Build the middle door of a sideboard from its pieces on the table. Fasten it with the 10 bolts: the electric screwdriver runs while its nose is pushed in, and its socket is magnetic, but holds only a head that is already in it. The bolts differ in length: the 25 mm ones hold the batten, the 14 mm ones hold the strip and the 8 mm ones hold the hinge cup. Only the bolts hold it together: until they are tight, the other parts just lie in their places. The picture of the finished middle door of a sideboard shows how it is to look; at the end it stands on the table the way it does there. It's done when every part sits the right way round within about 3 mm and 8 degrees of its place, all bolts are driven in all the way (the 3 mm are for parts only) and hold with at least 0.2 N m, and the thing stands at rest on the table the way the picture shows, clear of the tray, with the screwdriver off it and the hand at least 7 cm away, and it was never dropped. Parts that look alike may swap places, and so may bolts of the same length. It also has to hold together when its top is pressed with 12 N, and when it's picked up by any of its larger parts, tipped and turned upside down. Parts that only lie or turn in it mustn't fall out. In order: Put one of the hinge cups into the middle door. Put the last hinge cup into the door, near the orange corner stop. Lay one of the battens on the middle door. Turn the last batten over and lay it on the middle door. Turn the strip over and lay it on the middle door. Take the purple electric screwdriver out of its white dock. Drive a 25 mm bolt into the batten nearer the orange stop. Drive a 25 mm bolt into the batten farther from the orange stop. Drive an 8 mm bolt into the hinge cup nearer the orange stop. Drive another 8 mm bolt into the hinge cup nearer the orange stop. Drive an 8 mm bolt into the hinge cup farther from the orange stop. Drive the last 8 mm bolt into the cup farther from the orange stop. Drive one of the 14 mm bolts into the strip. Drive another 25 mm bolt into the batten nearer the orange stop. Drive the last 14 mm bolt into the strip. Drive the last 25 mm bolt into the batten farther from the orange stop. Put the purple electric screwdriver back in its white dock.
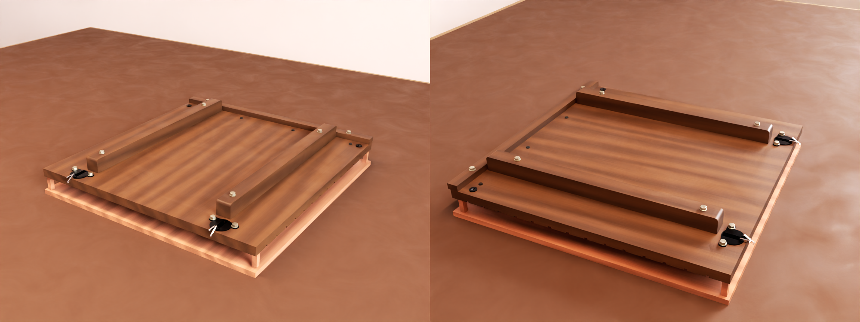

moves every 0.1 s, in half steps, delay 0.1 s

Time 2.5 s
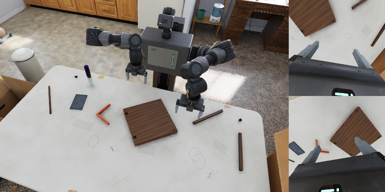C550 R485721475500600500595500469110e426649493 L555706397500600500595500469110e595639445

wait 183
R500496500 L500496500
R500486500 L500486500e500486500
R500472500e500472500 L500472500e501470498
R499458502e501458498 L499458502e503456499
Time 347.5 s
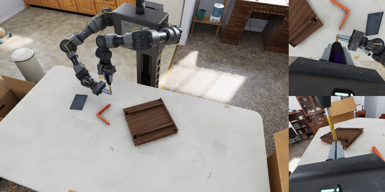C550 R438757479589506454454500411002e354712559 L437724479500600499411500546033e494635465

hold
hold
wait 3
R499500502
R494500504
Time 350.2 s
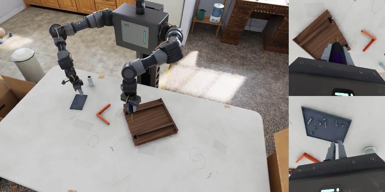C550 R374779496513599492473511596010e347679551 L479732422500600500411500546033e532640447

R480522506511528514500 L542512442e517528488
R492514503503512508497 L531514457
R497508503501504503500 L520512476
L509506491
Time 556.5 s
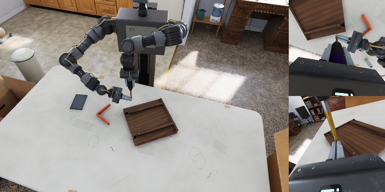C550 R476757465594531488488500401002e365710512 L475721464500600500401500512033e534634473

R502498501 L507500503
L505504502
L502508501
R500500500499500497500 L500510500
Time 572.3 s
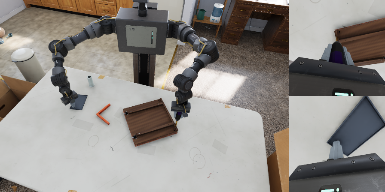C550 R363786471500600500569500572000e350693524 L552748421500600500401500512033e586656466

hold
hold
hold
L500510500
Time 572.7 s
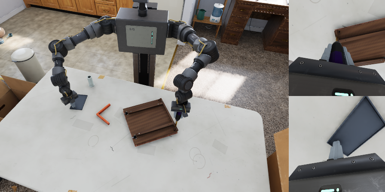C550 R363786471500600500569500572000e350693524 L552748421500600500401500512033e586656466

hold
hold
hold
L500510500
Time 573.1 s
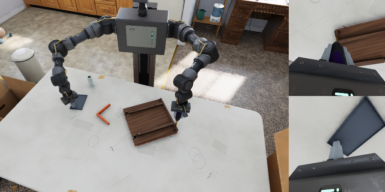C550 R363786471500600500569500572000e350693524 L552749421500600500401500512033e586656466

R503502499
L500510500
R504502502
R505502504 L500510500
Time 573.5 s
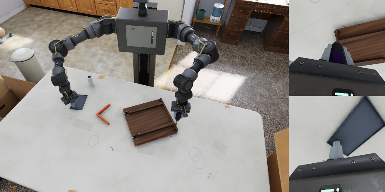C550 R363786471500600500569500572000e350693524 L552749421500600500401500512033e586656466

R506502505
R506502505
R506502505 L500512500
R506502505
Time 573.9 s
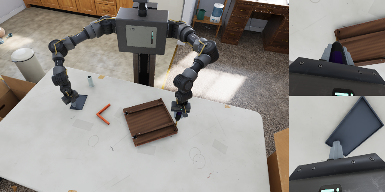C550 R364786472500600500569500572000e350693525 L552749421500600500401500512033e586656466

R506502505
R506502505
R505502504
R504502502
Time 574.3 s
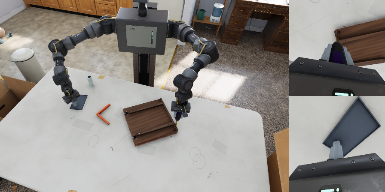C550 R366786474500600500569500572000e349693526 L552749421500600500401500512033e586656466

R504502502
hold
R500500500
R499496497500502500509
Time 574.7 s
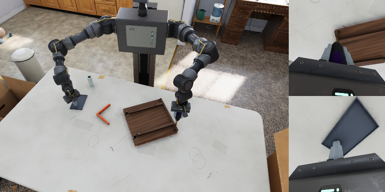C550 R366786474500600500569500572000e349693526 L552749421500600500401500512033e586656466

R502490492500504500500
R506486487500504500500
R507488484500506500500
R507492484500506500500
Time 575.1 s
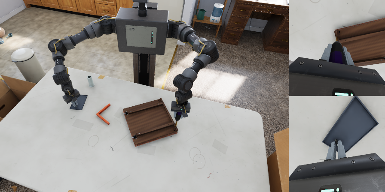C550 R367784473500600500571500570008e349693526 L552749421500600500401500512033e586656466

R506496487500506500500
R505498489500504500500
hold
hold
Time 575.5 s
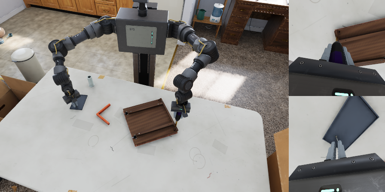C550 R368783471500600500574500568008e350692524 L552749421500600500401500512033e586656466

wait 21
L500510500
R502500501 L500508500
R503500503 L500502500
R503500503 L500496500
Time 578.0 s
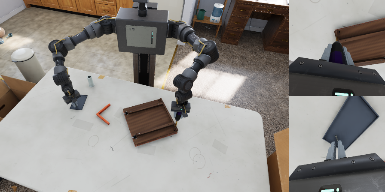C550 R368783471500600500574500568008e350692524 L552749421500600500401500512033e586656466

R503500503 L500484500
L500464500
L497442503
L486434511
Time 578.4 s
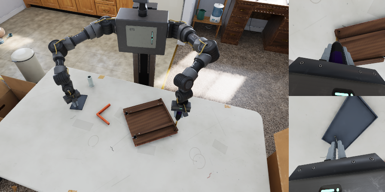C550 R368784471500600500574500568008e350693524 L552745421500600500401500512033e586654467

L470438522
L451448530
L434460538
L424470542e464468501
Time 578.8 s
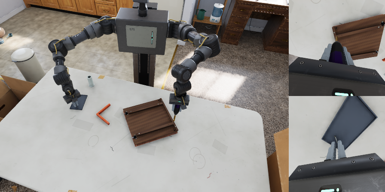C550 R368783471500600500574500568008e350692524 L546733425500600500401500512033e585646469

L421476547e454462503
L417476552
L413476555
L412474552
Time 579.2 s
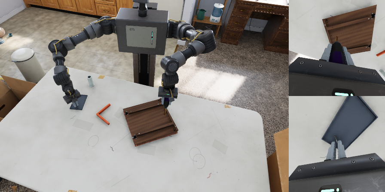C550 R368784471500600500574500568008e350693524 L530728434500600500401500512033e577640469

L415476551
L418478550e442480502
L418478550e433466511
L417476552
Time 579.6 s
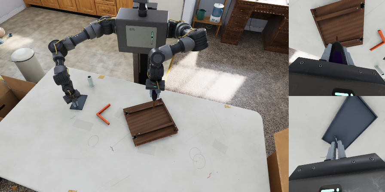C550 R368783471500600500574500568008e350692524 L512723445500600500401500512033e565636469

L417476552e432474515
L418476550
L419476547
L421480547
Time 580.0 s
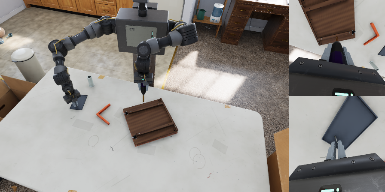C550 R368783471500600500574500568008e350692524 L494719455500600500401500512033e551631472

L429486544
L444492536
L462498525
L482504511
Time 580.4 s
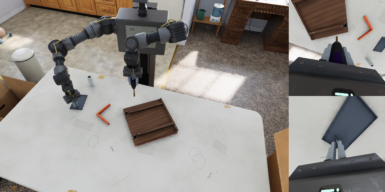C550 R368784471500600500574500568008e350692524 L479716464501600500401501512033e538630474

L494506504
L499504502
hold
hold
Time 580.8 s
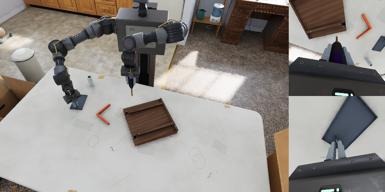C550 R368784471500600500574500568008e350692524 L476717465500600500401500512033e535631475

hold
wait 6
R500500500
R499502502
R498504504
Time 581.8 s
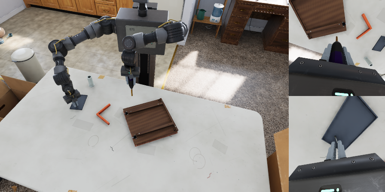C550 R368784471500600500574500567008e350692524 L476717465500600500401500512033e536631474

R498506505
R496508505
R496510505
R498510504
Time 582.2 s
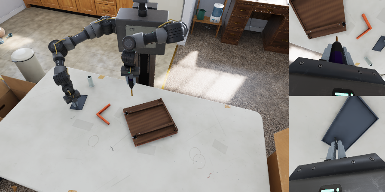C550 R368785472500600500574500568008e350693525 L476717465500600500401500512033e536631474

R501508503
R502508501
R501508498
R501508498
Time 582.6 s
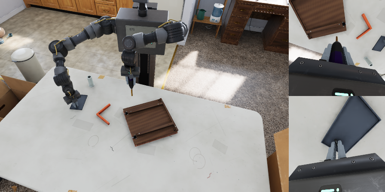C550 R367787472500600500574500568008e350694525 L476717465500600500401500512033e536631474

R500506500
R501506503
R500500500
hold
